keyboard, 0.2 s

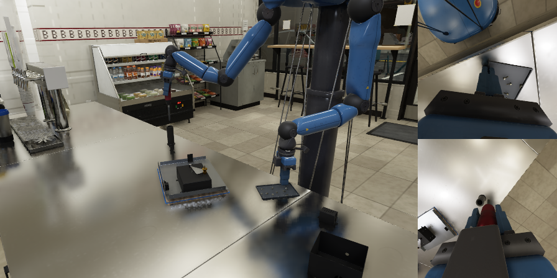R -246 302 1583, -21 98 2, 8 0 100, 37. L 297 580 1035, 0 100 -1, 13 -1 -99, 3. Base. Camera 597, -1 35 94, 100 3 0

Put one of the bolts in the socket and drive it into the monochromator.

R> x36 L> f3 w1 z14
